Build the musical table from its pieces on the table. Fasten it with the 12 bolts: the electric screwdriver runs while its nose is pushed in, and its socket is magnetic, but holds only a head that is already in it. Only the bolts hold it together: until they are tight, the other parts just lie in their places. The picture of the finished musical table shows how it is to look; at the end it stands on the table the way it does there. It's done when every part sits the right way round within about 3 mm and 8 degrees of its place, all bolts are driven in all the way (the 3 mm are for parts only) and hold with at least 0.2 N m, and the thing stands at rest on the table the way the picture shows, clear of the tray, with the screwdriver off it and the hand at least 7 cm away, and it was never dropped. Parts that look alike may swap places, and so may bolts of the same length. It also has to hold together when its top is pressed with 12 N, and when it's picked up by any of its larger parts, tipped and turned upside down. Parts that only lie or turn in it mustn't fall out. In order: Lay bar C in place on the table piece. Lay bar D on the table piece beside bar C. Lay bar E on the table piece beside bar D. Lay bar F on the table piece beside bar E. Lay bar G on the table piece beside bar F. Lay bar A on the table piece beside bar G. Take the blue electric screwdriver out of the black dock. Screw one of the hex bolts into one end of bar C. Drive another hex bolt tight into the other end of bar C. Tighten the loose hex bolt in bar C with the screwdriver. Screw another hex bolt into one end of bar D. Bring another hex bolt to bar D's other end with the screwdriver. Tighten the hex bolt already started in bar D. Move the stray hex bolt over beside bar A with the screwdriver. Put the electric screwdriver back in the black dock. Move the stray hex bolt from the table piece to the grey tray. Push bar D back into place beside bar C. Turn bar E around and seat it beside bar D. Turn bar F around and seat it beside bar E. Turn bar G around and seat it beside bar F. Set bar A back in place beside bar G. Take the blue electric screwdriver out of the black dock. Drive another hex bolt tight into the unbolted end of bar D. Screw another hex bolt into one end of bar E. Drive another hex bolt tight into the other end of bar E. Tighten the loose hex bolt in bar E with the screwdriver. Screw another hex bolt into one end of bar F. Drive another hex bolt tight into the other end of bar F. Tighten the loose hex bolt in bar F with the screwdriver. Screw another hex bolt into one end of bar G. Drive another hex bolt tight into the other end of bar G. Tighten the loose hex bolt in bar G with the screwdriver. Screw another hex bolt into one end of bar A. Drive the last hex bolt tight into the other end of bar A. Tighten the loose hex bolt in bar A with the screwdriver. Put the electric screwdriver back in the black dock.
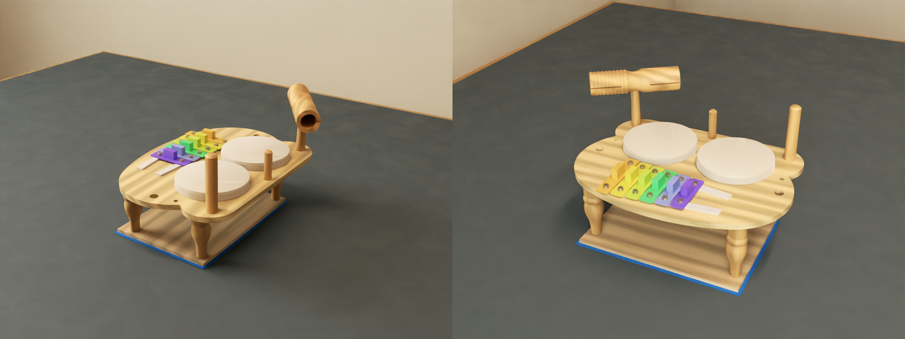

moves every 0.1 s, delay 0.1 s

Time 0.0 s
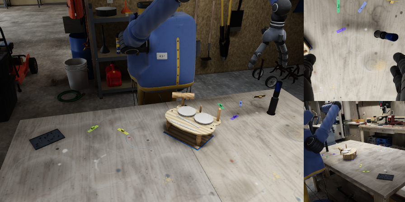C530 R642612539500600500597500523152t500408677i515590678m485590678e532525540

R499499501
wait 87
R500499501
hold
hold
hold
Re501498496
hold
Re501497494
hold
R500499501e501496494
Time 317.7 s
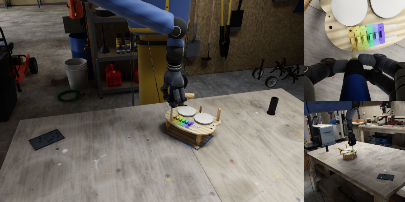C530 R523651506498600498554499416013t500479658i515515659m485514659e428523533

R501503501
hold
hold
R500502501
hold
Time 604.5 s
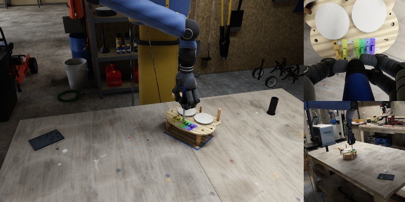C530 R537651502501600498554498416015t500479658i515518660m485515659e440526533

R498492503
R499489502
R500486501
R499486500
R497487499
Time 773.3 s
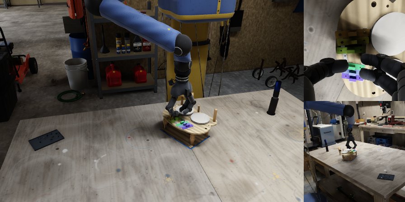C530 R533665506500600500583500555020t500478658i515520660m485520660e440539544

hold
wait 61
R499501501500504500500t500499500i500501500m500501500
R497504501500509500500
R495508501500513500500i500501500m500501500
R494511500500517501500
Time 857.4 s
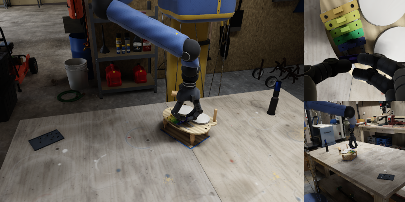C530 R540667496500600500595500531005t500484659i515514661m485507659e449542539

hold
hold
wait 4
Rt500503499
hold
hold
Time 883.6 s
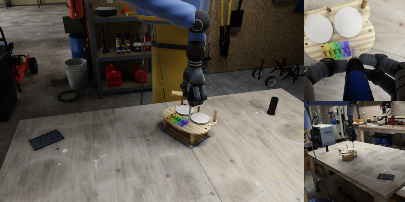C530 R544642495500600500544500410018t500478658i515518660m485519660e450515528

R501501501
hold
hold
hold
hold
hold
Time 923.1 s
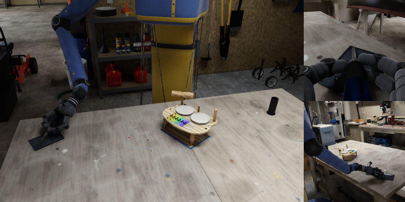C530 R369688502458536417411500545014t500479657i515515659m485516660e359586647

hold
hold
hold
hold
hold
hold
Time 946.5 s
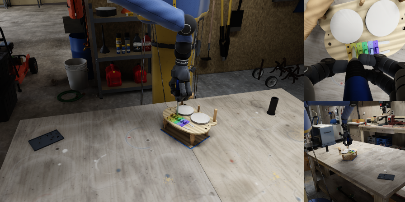C530 R531650517495600494544496410014t500479658i515516659m485516660e439516530

R502499501
hold
hold
hold
hold
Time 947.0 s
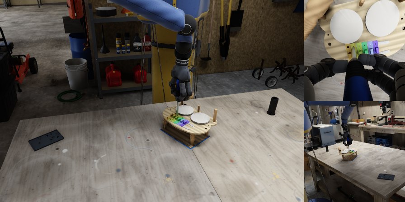C530 R531650517495600494544496410014t500479658i515516659m485516660e440516530

hold
Re478563515
hold
hold
hold
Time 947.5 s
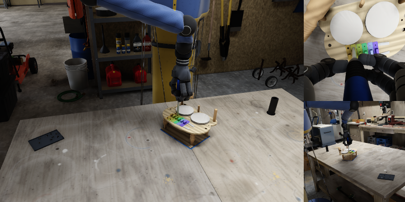C530 R532650517496600494544497410014t500479658i515516659m485516660e435530533

hold
hold
hold
hold
hold
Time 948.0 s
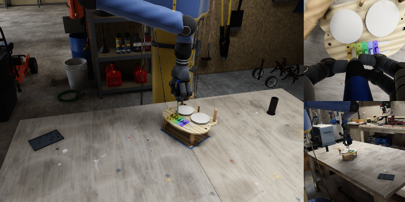C530 R531650517495600494544496410014t500479658i515516659m485516660e434531534

R501499501
hold
hold
hold
hold
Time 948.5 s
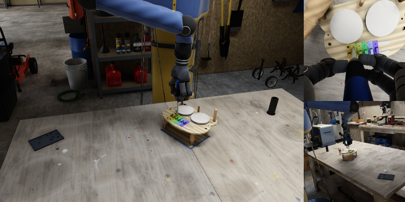C530 R531650517495600494544496410014t500479658i515516659m485516660e434531534

hold
hold
R502499500
R503499500
hold
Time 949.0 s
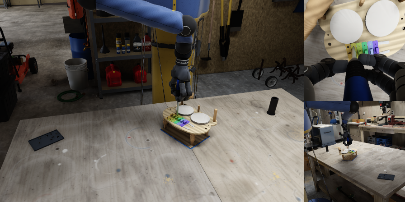C530 R531650517495600494544496410014t500479658i515516659m485516660e435531534

R502500502
R501499503
R500499502
R499499501
R499500500
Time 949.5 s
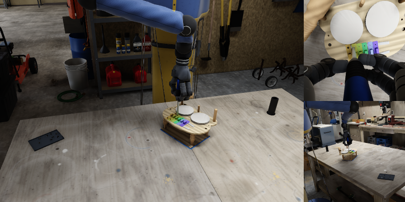C530 R532650517495600494544496410014t500479658i515516659m485516660e435532534

R500499500
R501499499
hold
R502499500
hold
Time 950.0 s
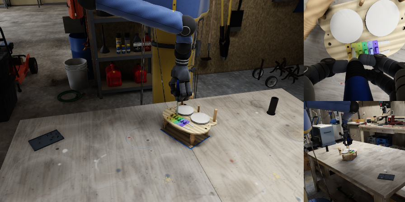C530 R531650517495600494544497410014t500479658i515516659m485516660e434532534

R502499501
hold
hold
hold
hold
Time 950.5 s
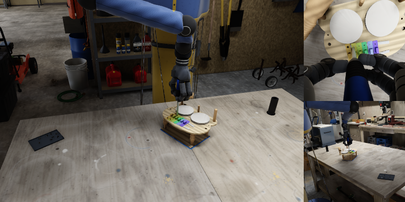C530 R531650517495600494544497410014t500479658i515516659m485516660e435532534

Re491542514
hold
hold
R501499501
hold
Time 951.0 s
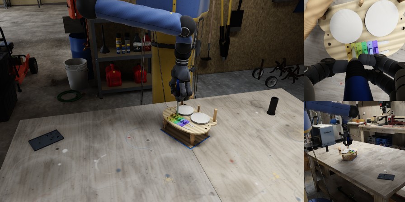C530 R531650516496600494544496410014t500479658i515516660m485516660e432542537

hold
hold
hold
hold
hold
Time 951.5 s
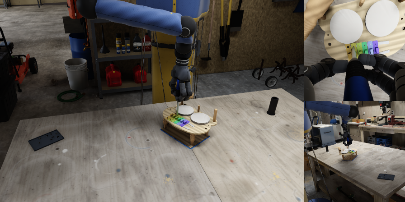C530 R531650517495600494544496410014t500479658i515516660m485516660e433542537

hold
hold
hold
hold
hold
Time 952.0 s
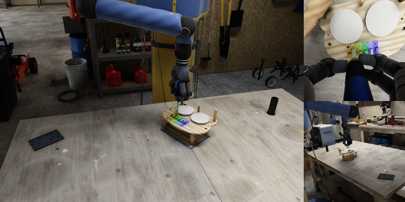C530 R531650517495600494544496410014t500479658i515516660m485516660e433542537

R502499500
R503499500
R504499500
R503499502
hold
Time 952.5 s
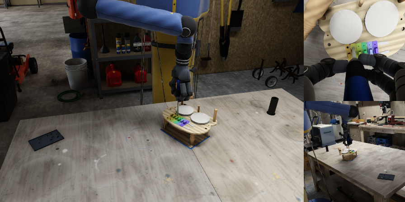C530 R532650516495600494544497410014t500479658i515516660m485516660e433542537

R500500503
R499499503
R498499502m500487494
R499500500
R500499499
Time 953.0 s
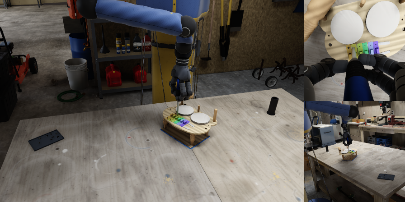C530 R531650517495600494544496410014t500479658i515516660m485516660e432542537

R501499498
R502499498
hold
R503499501
R502499502
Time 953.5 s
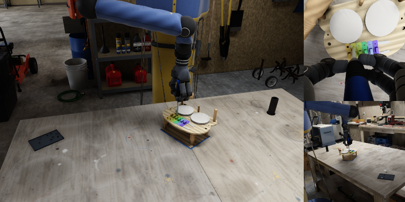C530 R531650516495600494544497410014t500479658i515516660m485516660e433542537

hold
hold
hold
hold
Re499507503
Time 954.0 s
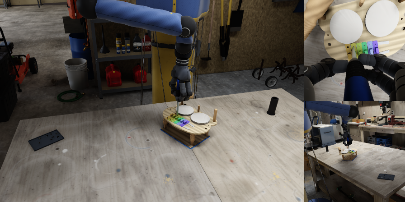C530 R532650517495600494544496410014t500479658i515516660m485516660e433542537

hold
hold
Rt500517489
hold
hold
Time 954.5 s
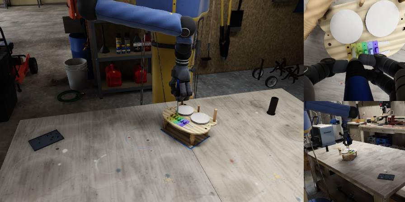C530 R532650517495600494544496410014t500479657i515516660m485516660e433544538

hold
hold
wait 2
R502499501
hold
R502499500
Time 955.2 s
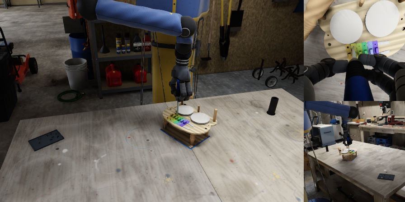C530 R532650517495600494544496410014t500479657i515516660m485516660e433544538

R502500500
R502499501
R501499502
hold
R500499502
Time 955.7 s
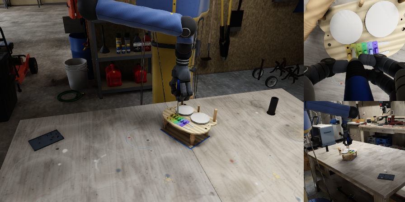C530 R532650517495600494544496410014t500479657i515516660m485516660e433544538

R500500501
R500499500
hold
R501499499
R502499499
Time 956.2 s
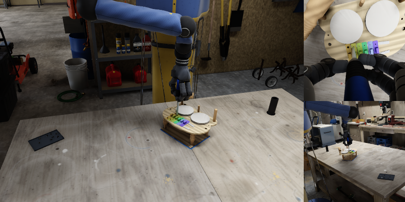C530 R531650517495600494544496410014t500479657i515516660m485516660e432544538

R502499501
hold
hold
hold
hold
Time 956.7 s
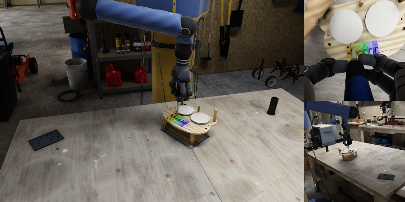C530 R532650517495600494544496410014t500479657i515516660m485516660e433544538

Rt500517490
hold
hold
hold
hold
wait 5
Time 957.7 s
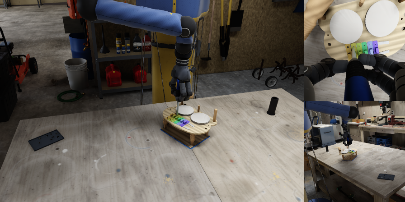C530 R532650517495600494544496410014t500479657i515516660m485516660e433544538

hold
hold
Re499497499
Re500491497
R501498501e500488496
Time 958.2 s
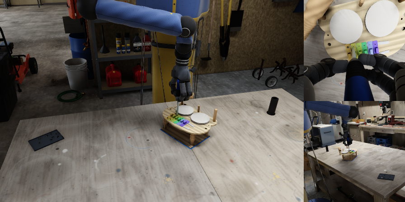C530 R532650517495600494544496410014t500479657i515516660m485516660e433542537

R501497501e500487496
R501496501m500487493e500486496
R501494501e500485496
R502493501e501485496
R502491501e501483496
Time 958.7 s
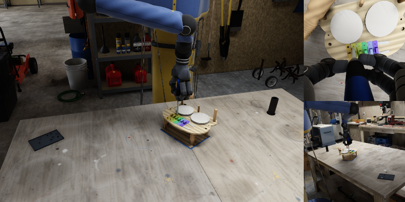C530 R532648517495600494544496410014t500479657i515516660m485516660e434534534

R501490502e500482496
R501489501e500482496
R501492501
Re499494499
R501498501
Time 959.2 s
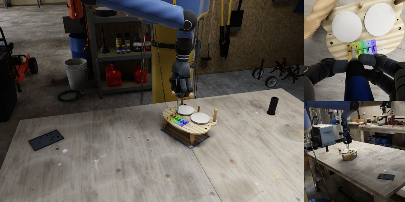C530 R532645517495600494544496410014t500479657i515516660m485516660e435527533

R501498501
hold
hold
hold
hold
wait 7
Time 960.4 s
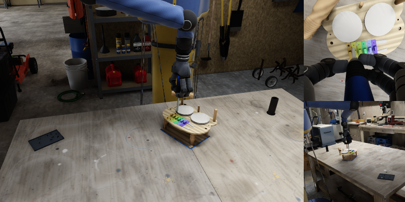C530 R532645517495600494544496410014t500479657i515516660m485516660e435526533

hold
hold
hold
hold
hold
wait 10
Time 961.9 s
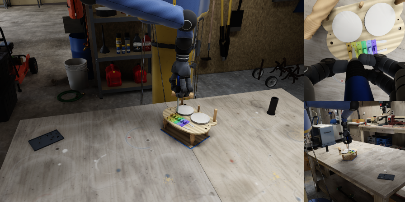C530 R532645517495600494544496410014t500479657i515516660m485516660e435526533

hold
hold
hold
hold
hold
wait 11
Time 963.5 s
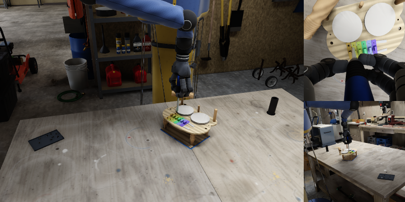C530 R532645517495600494544496410014t500479657i515516660m485516660e435526533

hold
Ri500485492
hold
hold
hold
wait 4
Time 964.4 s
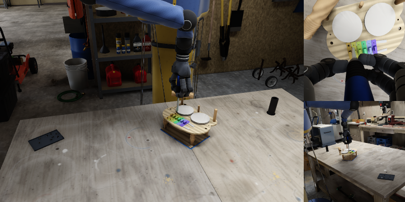C530 R532645517495600494544496410014t500479657i515516660m485516660e435526533

hold
hold
hold
hold
hold
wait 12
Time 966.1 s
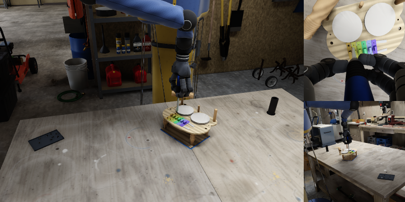C530 R532645517495600494544496410014t500479657i515516660m485516660e435526533

hold
hold
R501495500500500499500e496495500
R500491500499500498500e493488500
R499494500e494486500
R499501500500500499500e497490499
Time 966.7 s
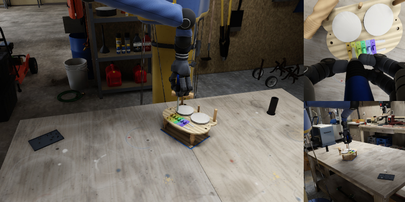C530 R531643517497600493544495410014t500479657i515516660m485516660e433523532

R500504500
hold
hold
hold
R501498501
hold
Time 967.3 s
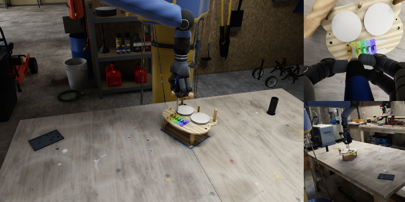C530 R531644517498600493544495410014t500479657i515516660m485516660e433521532

hold
hold
hold
hold
hold
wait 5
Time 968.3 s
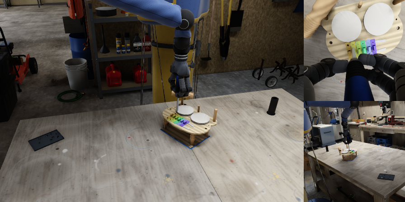C530 R531644517498600493544495410014t500479657i515516660m485516660e433521532

hold
hold
hold
hold
hold
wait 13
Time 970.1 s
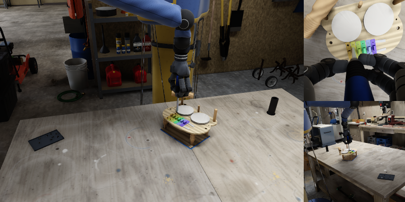C530 R531644517498600493544495410014t500479657i515516660m485516660e433521532

hold
hold
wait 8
Ri500485491
hold
hold
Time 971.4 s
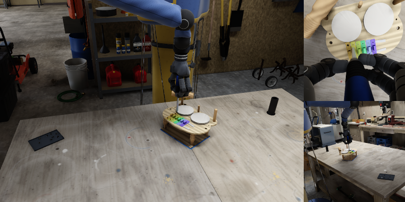C530 R531644517498600493544495410014t500479657i515516660m485516660e433521532

hold
hold
hold
hold
hold
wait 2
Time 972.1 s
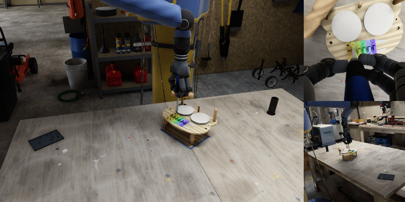C530 R531644517498600493544495410014t500479657i515516660m485516660e433521532

hold
hold
hold
hold
hold
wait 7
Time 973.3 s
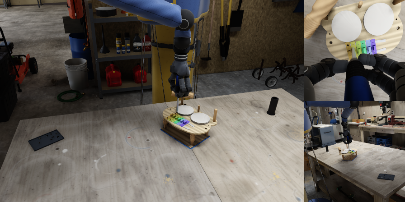C530 R531644517498600493544495410014t500479657i515516660m485516660e433521532

R501500501
R502502501
R503503500
R504503500e502501500
R503503501
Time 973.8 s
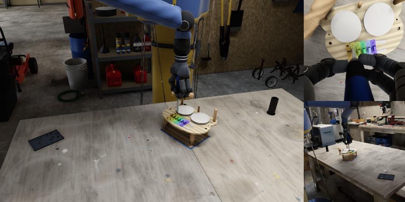C530 R532646516498600493544495410014t500479657i515516660m485516660e434522532

R503503501
R503504501
R502503501
R502503501
R501503501
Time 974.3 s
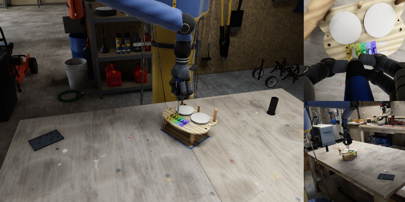C530 R532648517498600493544495410014t500479657i515516660m485516660e435523532

R501502501
hold
R502499501
R501498501
R501498501
